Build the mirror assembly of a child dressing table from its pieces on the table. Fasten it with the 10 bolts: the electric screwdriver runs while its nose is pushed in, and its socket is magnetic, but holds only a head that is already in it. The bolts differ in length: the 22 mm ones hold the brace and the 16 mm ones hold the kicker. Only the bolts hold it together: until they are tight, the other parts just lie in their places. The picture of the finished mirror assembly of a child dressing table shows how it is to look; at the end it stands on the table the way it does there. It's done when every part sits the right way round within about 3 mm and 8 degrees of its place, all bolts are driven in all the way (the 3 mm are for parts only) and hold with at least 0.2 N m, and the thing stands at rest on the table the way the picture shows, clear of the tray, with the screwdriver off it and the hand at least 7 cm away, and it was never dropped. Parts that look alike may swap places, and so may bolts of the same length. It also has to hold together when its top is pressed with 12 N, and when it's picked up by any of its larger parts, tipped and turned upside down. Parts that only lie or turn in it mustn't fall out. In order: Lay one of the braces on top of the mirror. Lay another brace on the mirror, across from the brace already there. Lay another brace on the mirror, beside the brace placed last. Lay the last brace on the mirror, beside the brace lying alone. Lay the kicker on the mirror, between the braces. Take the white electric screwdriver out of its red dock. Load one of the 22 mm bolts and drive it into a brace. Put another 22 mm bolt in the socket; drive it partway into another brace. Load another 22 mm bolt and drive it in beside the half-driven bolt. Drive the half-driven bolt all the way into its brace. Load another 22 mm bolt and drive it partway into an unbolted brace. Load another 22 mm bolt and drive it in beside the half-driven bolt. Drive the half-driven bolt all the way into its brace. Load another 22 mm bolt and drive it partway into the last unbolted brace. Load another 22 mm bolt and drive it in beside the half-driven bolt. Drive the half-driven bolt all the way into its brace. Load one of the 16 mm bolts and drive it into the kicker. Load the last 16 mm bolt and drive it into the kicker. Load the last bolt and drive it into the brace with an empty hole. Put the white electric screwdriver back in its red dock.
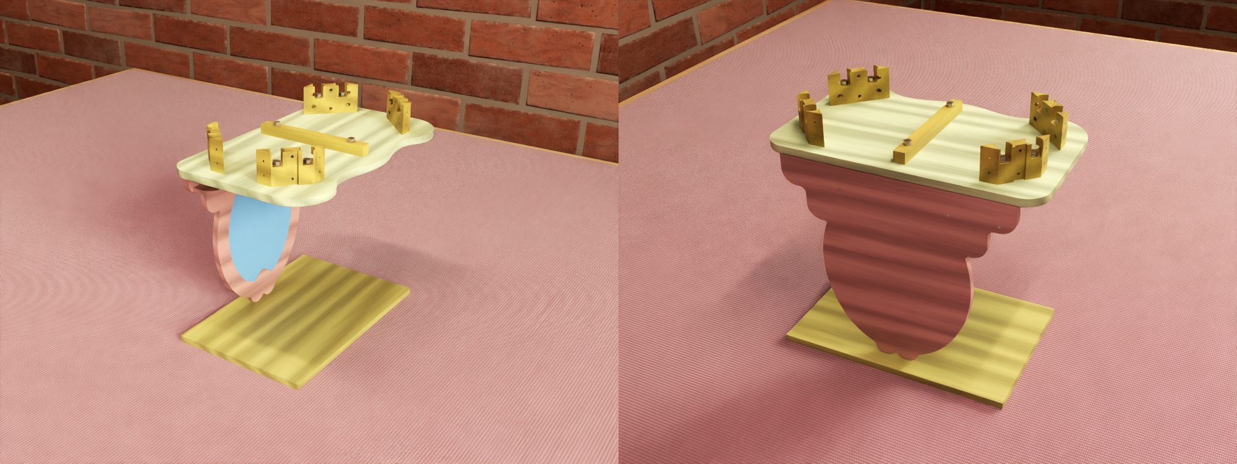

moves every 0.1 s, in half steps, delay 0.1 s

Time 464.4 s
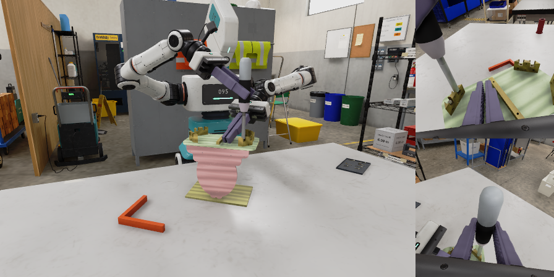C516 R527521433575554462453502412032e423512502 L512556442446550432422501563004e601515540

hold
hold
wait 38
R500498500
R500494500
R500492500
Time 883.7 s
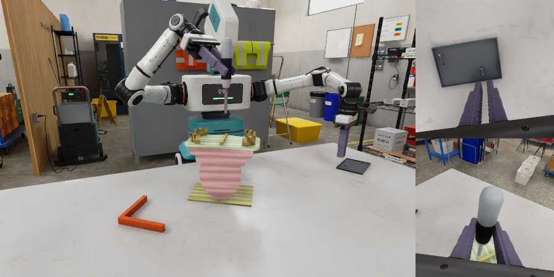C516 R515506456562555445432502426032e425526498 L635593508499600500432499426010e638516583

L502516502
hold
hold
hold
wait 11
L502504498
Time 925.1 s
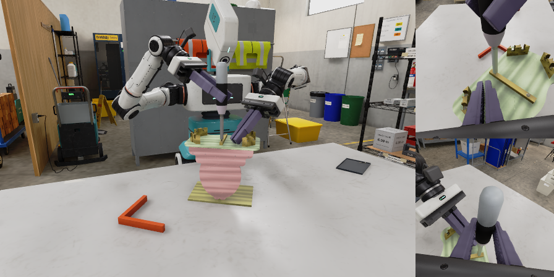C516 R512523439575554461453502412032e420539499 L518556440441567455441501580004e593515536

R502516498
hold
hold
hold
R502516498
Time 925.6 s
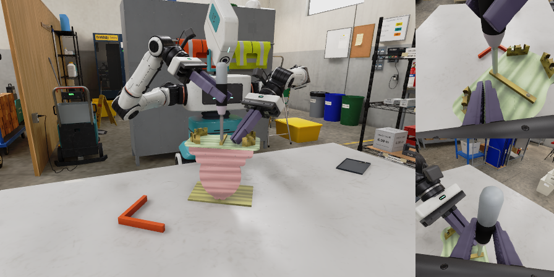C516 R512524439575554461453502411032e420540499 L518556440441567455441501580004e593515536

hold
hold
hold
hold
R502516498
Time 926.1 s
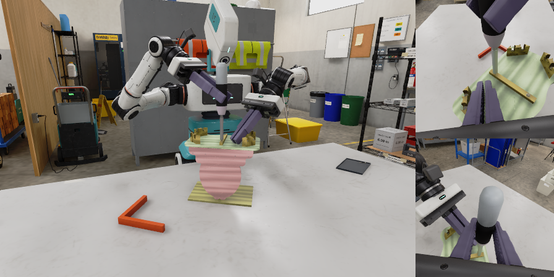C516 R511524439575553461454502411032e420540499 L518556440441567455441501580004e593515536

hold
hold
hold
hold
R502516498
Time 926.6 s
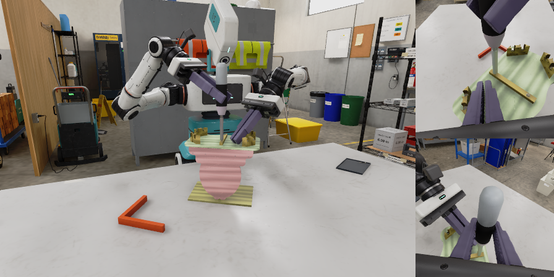C516 R511524439575553461453502411032e420540499 L518556440441567455441501580004e593515536

hold
R502516498
hold
R502518498
hold
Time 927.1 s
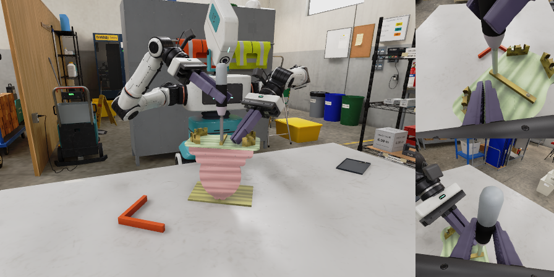C516 R511524439575553461454502411032e420540499 L518556440441567455441501580004e593515536

hold
hold
R504518497
hold
hold
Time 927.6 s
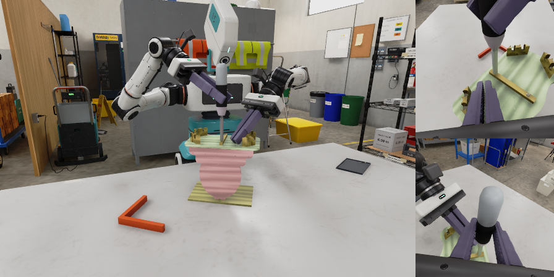C516 R511524439575553461453502412032e420540499 L518556440441567455441501580004e593515536

R502518498
R502520498
hold
hold
hold
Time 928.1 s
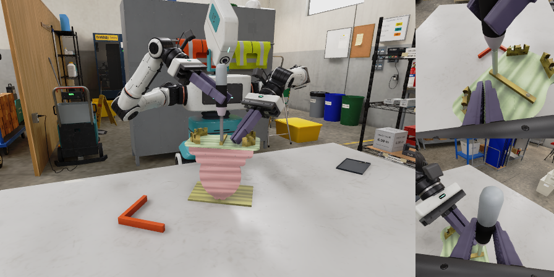C516 R511525439575553461453501412032e419540500 L518556440441567455441501580004e593515536

hold
hold
hold
R504520497
hold
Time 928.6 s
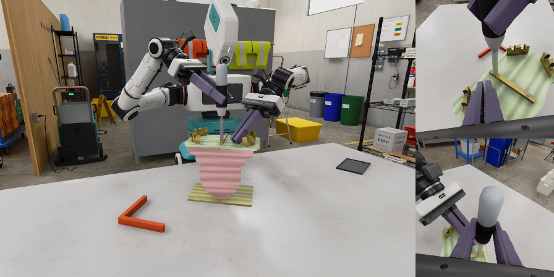C516 R511525439575553461453501411032e420540499 L518556440441567455441501580004e593515536

hold
hold
hold
hold
R502520498
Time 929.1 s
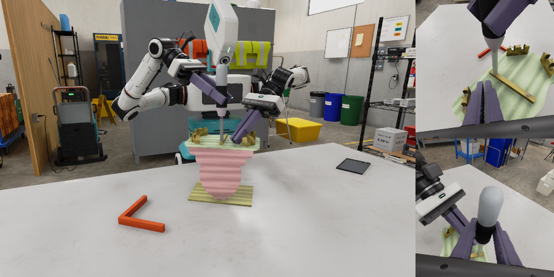C516 R511525439575553461453501411032e420541500 L518556440441567455441501580004e593515536

R501520496
hold
hold
hold
hold
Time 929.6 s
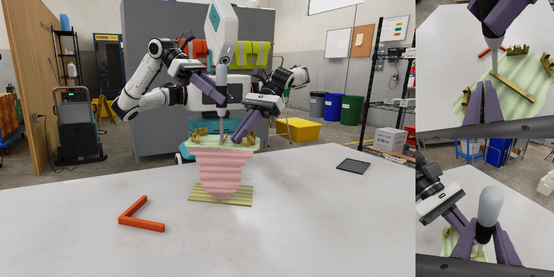C516 R511525439575553461454502411032e419541500 L518556441441567455441501580004e593515536

hold
hold
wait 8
Re487492505
Le498502498
Re496502503
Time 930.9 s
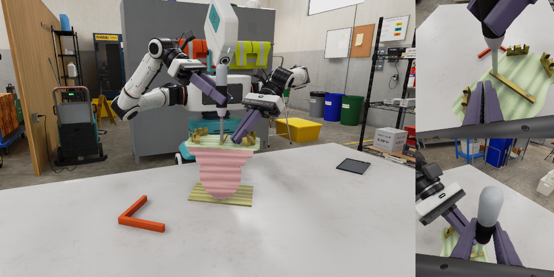C516 R511525439575553461454501411032e418539500 L518556440441567455441501580004e593515536

hold
R504522497
hold
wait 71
R501518496
R501514496
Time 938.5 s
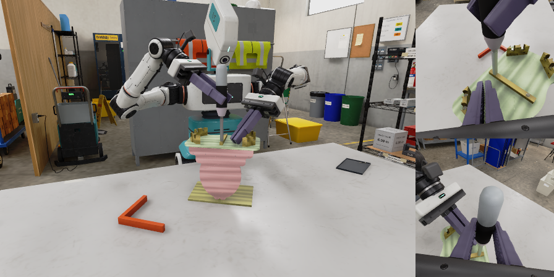C516 R511525439575553461453501412032e418539500 L518556441441567455441501580004e593514536

R501508496
R502500498
R502496498
R502488498
R500476500502498500500
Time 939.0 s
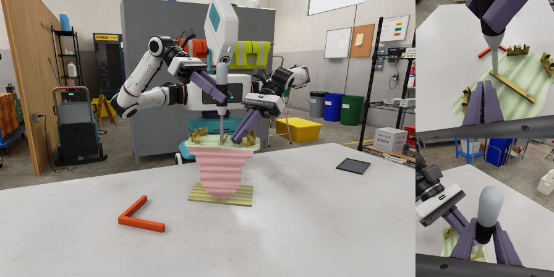C516 R512524438575554462454502411032e419538500 L518556440440567455441501580004e593514536

R495462503
R481464506498494500500 L500506500
R458472514498486500500 L498492500
R439482522500480500500 L498470500502500500540
R426490527500474498500 L501446504500500500540
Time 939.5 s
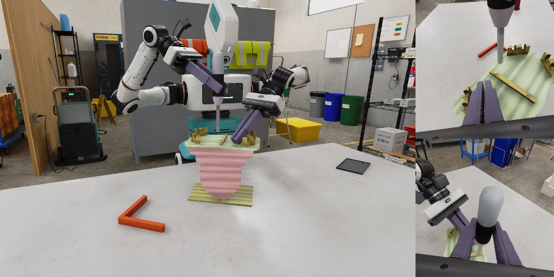C516 R507517440577555467459502409032e419534500 L518556440441567456441501581004e593514536

R428500527500474500500 L511444514498502500540
R445510521500480500500 L526456527497506505540
R466514515500486500500 L543470540496510509540
R485516507 L555482550494512509538
R495516503 L558494554494514509500
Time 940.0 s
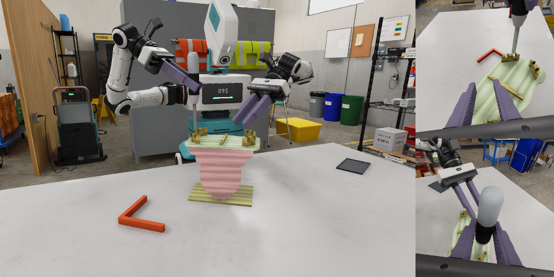C516 R491517446583553482478502402032e411536503 L523543446437564457444501583044e600510541

L551504549496512509500
R500504500 L538514537497510507500
R500502500 L523522522
L510524510500504502500
L503516504
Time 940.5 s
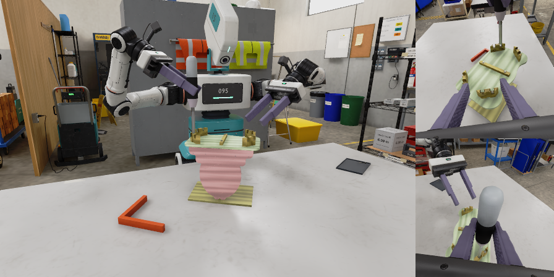C516 R490519446583554483478502402032e410537504 L535545457429558460451501587062e616516550

L502508502
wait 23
L500500500
hold
hold
hold
hold
hold
hold
hold
hold
hold
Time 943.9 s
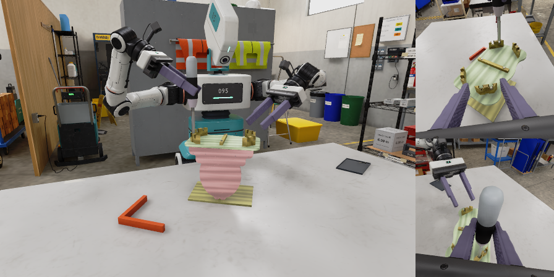C516 R490520446583554483478502402032e410537504 L536547457429558461452501588062e617518550

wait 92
L498506498
L493512497500498500500
R498496500 L489518496
L487520495500498500500
R498496498 L486520493
R498498498 L486516493
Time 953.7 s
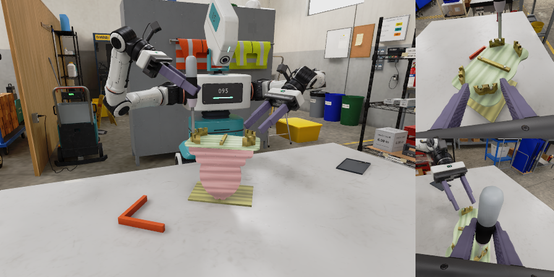C516 R490519446583554483478502402032e410537504 L534551456429558460451501587062e616519549

L486512493
R498500500 L487512495
L491510494
R498500500 L495508495
R500502500 L498504498
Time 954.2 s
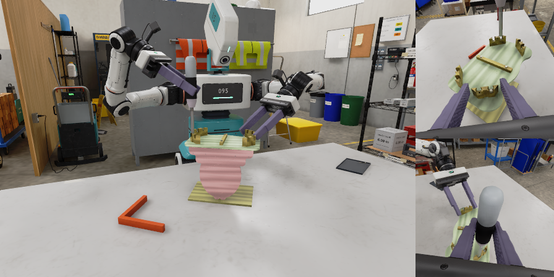C516 R490519446583554483478502402032e410537504 L530554454429558460451501587062e614521546

R500504500
R500504502
R498502502
R500504500
R500506500
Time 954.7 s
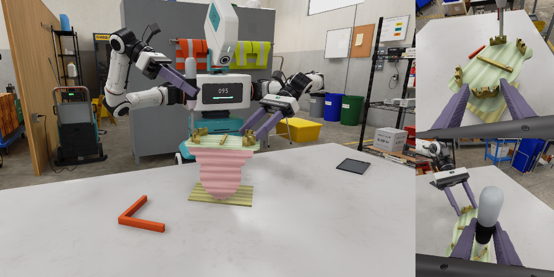C516 R490520446583554483478502402032e410538505 L530555454429558460451501587062e614521546

hold
R500508500
hold
R500506500502500502500
hold
hold
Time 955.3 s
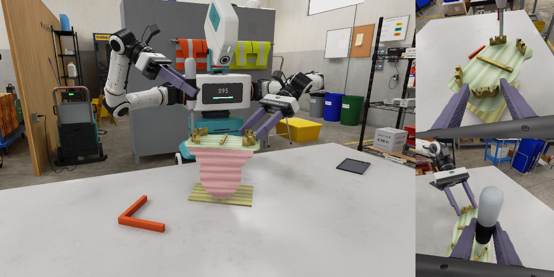C516 R490521446583553483478502402032e409538505 L530555454429558460451501587062e614521546

hold
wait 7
R500498500
hold
hold
hold
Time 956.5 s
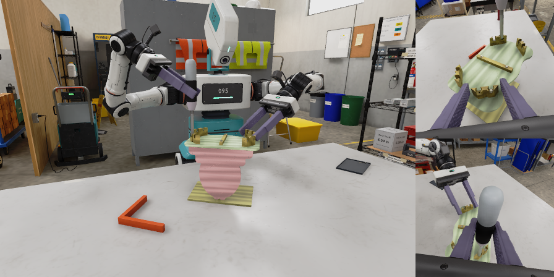C516 R490522446582554483478503402032e409538505 L530555454429558460451501587062e614521546

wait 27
R500494500
R500490500
R500488500
R500490500
R500494500
hold
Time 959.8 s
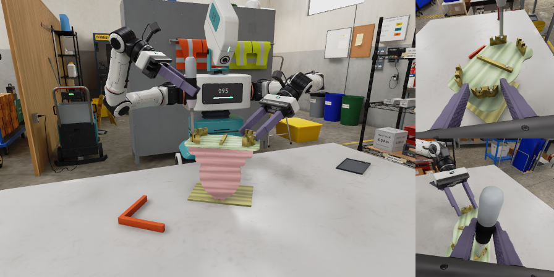C516 R490520446582554483478503402032e410537504 L530555454429558460451501587062e614521546

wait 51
R498498502
hold
R496500501
hold
R500500500
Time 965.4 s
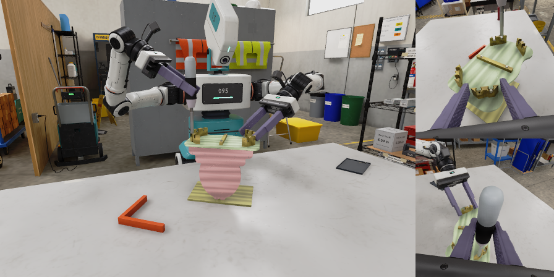C516 R489520446582554483478503402032e410537504 L530555454429558460451501587062e614521546

R500502500
hold
R500500500
hold
R502498502
R500498502
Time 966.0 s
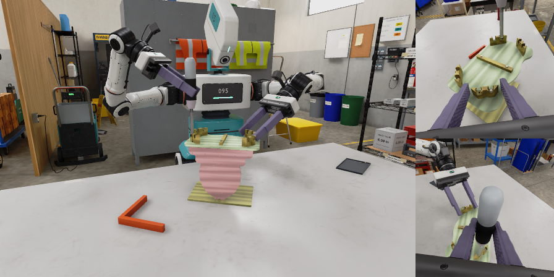C516 R489520446582554483478503402032e410537504 L530555454429558460451501587062e614521546

R498498502
R496498501
R498498498
hold
R502498500
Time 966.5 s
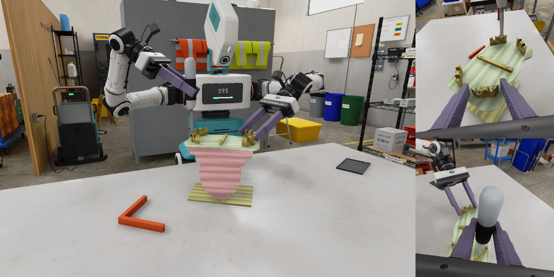C516 R489520446583554483478503402032e410537505 L530555454429558460451501587062e614521546

R500498502
hold
R498502502
R500504502
R500502500
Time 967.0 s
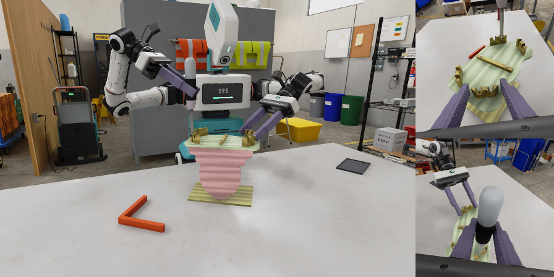C516 R489521446582554483478503402032e410538505 L530555454429558460451501587062e614521546

hold
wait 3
L500500500500500500460
L500500500500500500460
L498500500500500500460
L498500500500500500460
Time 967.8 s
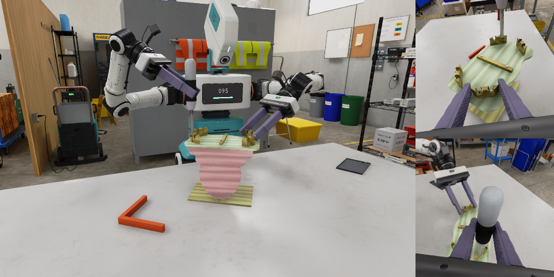C516 R489521446582554483478503402032e410538505 L530555454429558460451501587051e614521546

L500500500500500500490
L500500500500500500490
L500500500500500500490
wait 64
L498500500500498500500
hold
L500498500500496500500
hold
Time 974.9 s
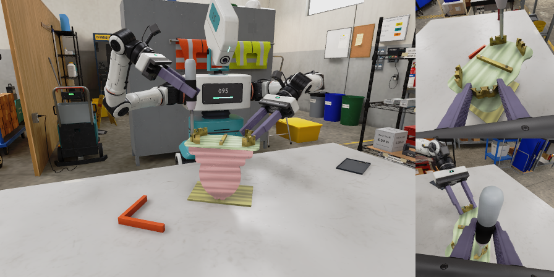C516 R490521446582554483478503402032e410538505 L530555454429558459451501587050e614521546

L502498498500496500500
hold
L502500500500494500500
L502500500
L502498500500494500500
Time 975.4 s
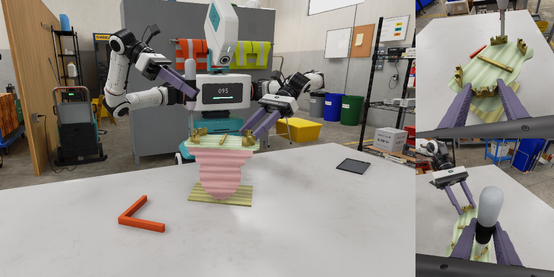C516 R489521446582554483478502402032e409538505 L529555454431558457448501586050e614520547

L502498498
L502500498500496500500
L502500498500494500500
L502500500
L502500500500494500500e501486506
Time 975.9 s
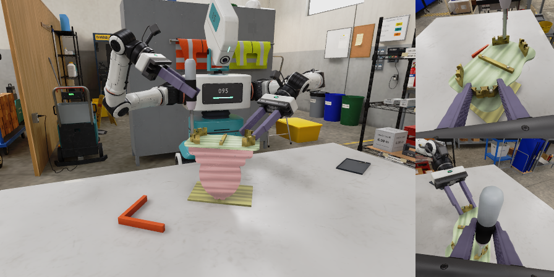C516 R490521446582554483478502402032e409538505 L530555454432558455446501584050e615519547

hold
L502500500500496500500
hold
hold
L502500498
